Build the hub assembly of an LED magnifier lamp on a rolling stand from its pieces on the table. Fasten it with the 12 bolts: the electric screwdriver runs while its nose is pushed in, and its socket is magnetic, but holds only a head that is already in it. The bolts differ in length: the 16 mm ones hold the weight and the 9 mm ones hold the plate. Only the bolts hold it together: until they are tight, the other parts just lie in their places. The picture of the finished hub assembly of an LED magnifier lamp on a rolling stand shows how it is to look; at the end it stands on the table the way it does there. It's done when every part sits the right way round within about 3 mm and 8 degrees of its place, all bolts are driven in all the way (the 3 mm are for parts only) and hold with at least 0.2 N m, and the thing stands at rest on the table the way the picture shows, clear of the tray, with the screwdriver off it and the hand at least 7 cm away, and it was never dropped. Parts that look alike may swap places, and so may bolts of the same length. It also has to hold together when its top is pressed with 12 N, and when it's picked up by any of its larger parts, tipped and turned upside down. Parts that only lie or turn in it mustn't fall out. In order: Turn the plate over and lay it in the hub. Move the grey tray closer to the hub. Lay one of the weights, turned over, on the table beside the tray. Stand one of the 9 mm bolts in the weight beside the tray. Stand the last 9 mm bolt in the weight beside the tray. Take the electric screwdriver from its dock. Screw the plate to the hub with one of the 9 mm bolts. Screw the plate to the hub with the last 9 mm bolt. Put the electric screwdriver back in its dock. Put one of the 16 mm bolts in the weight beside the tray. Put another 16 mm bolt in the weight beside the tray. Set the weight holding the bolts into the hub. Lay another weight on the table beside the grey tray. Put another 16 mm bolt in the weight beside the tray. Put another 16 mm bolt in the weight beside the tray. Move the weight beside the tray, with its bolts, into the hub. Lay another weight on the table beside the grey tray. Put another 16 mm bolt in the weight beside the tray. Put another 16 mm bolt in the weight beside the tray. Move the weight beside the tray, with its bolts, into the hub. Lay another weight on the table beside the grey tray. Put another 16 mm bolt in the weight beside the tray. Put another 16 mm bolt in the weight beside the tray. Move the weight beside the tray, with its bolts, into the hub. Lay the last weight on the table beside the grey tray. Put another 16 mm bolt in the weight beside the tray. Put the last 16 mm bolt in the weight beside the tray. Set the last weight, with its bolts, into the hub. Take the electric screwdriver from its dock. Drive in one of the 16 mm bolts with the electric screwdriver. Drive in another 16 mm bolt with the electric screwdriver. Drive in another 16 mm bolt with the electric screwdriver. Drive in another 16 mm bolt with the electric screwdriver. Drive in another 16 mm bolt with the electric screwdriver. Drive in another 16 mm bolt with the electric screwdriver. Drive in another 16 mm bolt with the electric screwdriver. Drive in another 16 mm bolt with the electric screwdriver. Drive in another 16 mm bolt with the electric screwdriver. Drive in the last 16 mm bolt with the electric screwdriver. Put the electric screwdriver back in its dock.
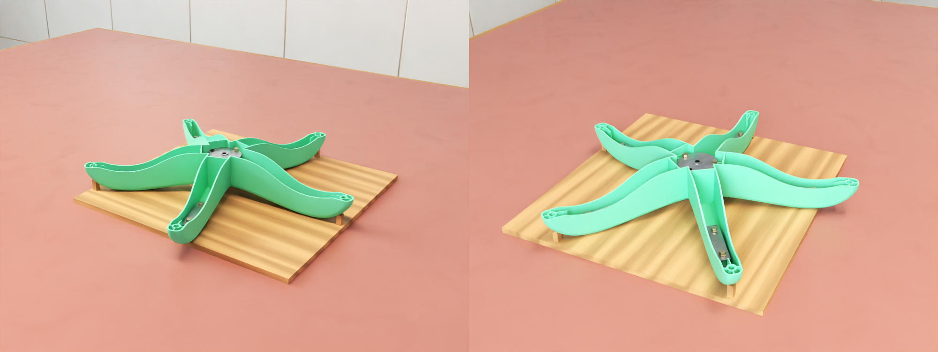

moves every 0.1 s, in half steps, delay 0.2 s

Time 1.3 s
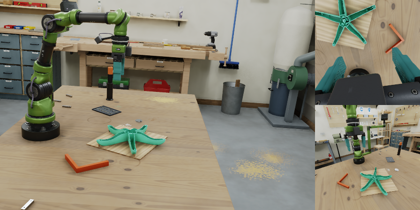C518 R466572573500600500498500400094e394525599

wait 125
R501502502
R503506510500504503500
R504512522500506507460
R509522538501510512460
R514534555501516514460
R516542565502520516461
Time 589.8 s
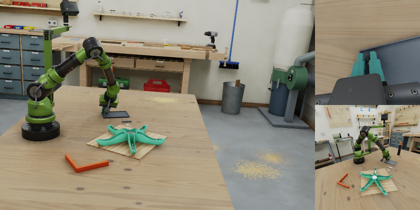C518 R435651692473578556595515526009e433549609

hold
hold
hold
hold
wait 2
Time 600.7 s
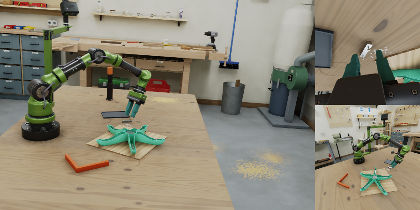C518 R472645666469589467572499431034e430564647

R504504499507544490500
R506502498504540489500
R504502499504534492500
R504502499504522495500
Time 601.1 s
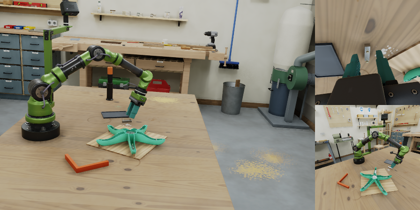C518 R473646666467593483544500410034e430560642

R503500500502512496500
hold
hold
R500500500500500500500
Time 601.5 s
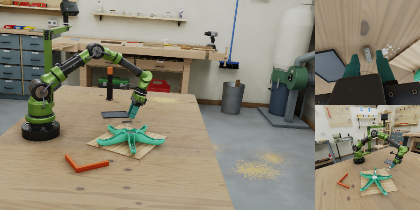C518 R474646666469595490530500405034e429557640

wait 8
R500504500500500500490
R500510500
R500514500
R500518500
R500518500
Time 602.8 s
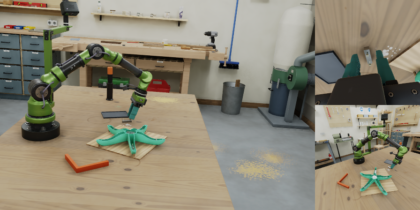C518 R474648666469595490530500404034e430558641

R500516500
R500512500
R500510500
R500506500
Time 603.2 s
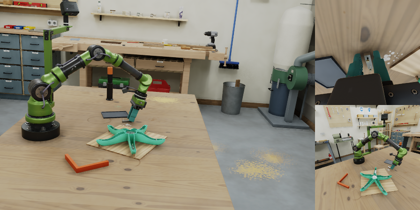C518 R474652666469595490530500404024e430559641

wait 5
R500500500500500500476
hold
hold
hold
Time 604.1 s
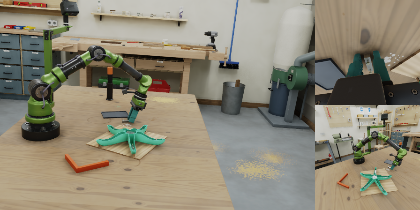C518 R474653666469595490530500404024e431560641

hold
hold
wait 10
R500496500
R500490500
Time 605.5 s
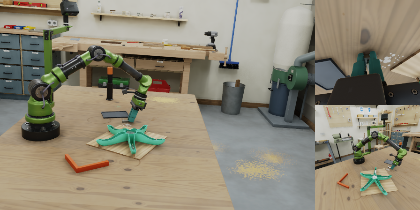C518 R474653666469595490530500404011e431560641

R500478500
R500468500
R499464498500502500500
R498462494500506500500
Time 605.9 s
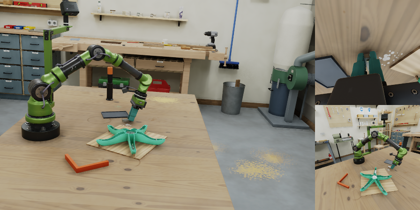C518 R474650666469595490530500404011e430559641

R498466487500512500500
R497470482500520497500
R495478476500528497500
R494482472500532497500
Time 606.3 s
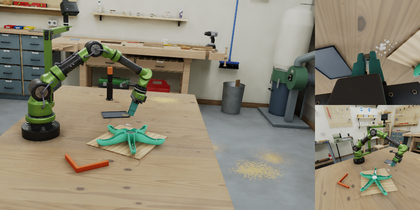C518 R473642664469595492525500403011e428554639

R493486470500534497500
R494488469499536496500
R494488469499536496500
R496488471500534497500
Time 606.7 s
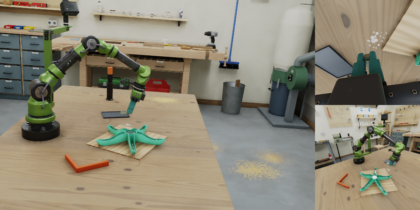C518 R472638659471596500501500400011e424547634

R497490470499534498500
R497490470498536497500
R494490469498536497500
R494490469498534497500
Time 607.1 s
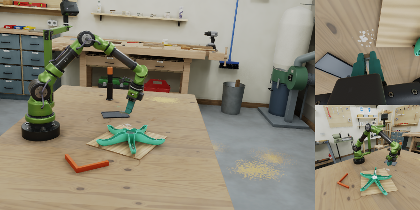C518 R471635651475597507471500404011e419541629

R496492468498534497500
R494492469498536497500
R494492469498536497500
R497494470498534497500
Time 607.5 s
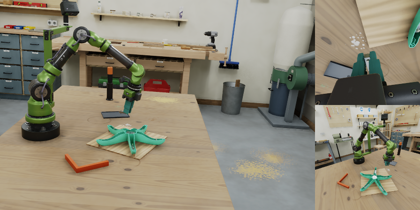C518 R470634645480597512449500414011e416538627

R497494470498534497500e480488497
R496492468498536497500
R495494466496534498500
R495494466496534498500
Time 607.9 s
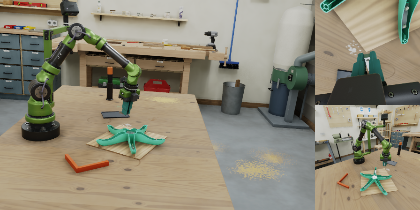C518 R469632638486598515428500431011e411534625

R496494468496536498500
R496494468496536498500
R495494466496534498500
R495494466496534498500
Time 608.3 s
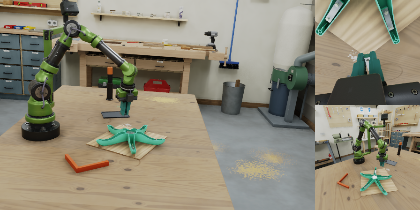C518 R468631631492599515411500453011e407532623

R495496466497534500500
R493496468497536500500
R495496466494536499500
R495498466496534501500
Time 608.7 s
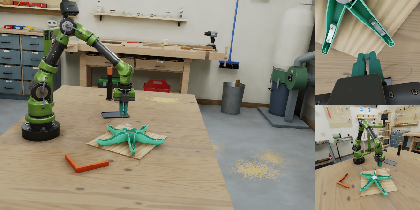C518 R467630623497599514402500479011e404530621

R495498466496534501500
R495498466496536501500
R495498466496536501500
R494498465496534501500
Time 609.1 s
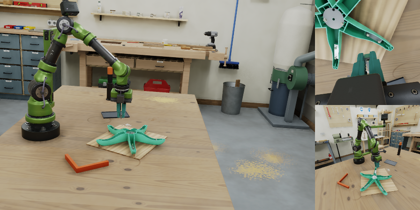C518 R466629616501599511400500506011e402529620

R494498465496534501500
R495498466496536501500
R495498466496536501500
R492500466497534502500
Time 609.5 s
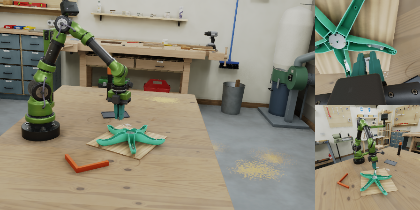C518 R464629607503600507407500536011e400528619

R492500466497534502500
R492502466497534502500
R493502468497534502500
R495502466497536502500
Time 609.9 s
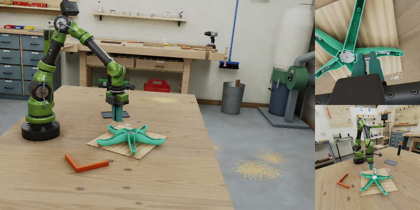C518 R463629600503600504418500557011e400528619

R493504468497536502500
R493506468497534502500
R494508472497528502500
R494510479500522503500
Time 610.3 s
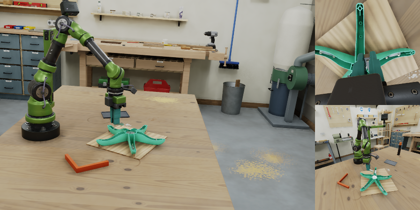C518 R461629593502600501437500577011e402529620

R496510485501514502500
R500508493500508500500
R500506500
R500502500
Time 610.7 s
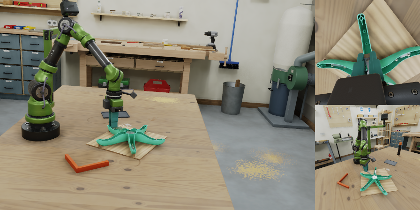C518 R460631588500600500451500587011e405530620

hold
hold
hold
hold
hold
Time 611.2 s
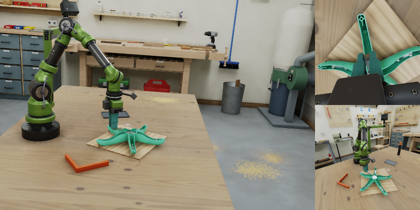C518 R460632588500600500452500588011e405530621

hold
hold
hold
R497502500
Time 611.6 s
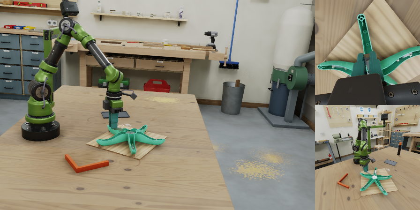C518 R460632588500600500452500588011e405530621

R493506498
R491510494
R483518490
R476526488
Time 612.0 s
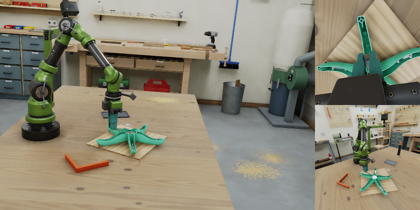C518 R459633587500600500452500588011e405530620

R479528488
R484528492
R491526494
R496522498
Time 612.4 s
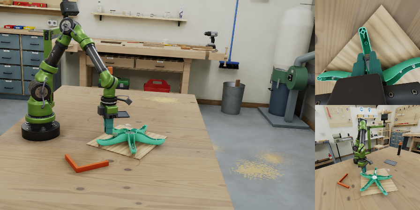C518 R455639585500600500452500588011e406530619

R499518498
R500514500
R497510500
R496508498
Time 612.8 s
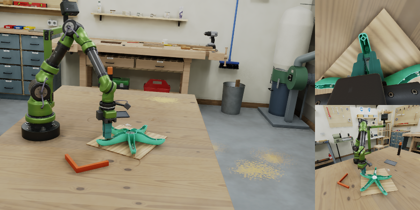C518 R454644585500600500452500588011e410532619

R499506498
R500504500
hold
hold
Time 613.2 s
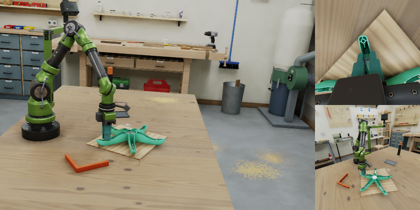C518 R453645584500600500452500588011e411533619

hold
hold
hold
R500500500500500500514
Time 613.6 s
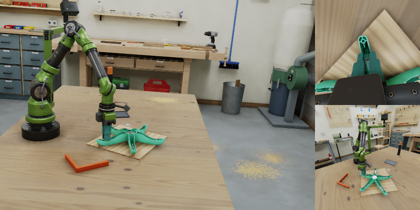C518 R453645584500600500452500588011e411533619

R500500500500500500504
hold
hold
hold
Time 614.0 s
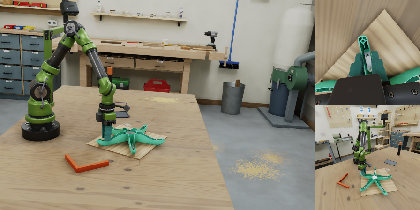C518 R453645584500600500452500588025e411533619

hold
hold
hold
hold
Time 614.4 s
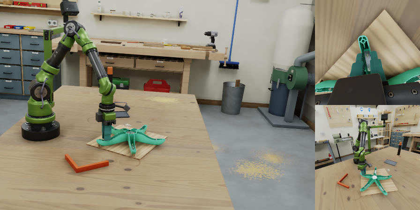C518 R453645584500600500452500588015e411533619

hold
hold
hold
hold
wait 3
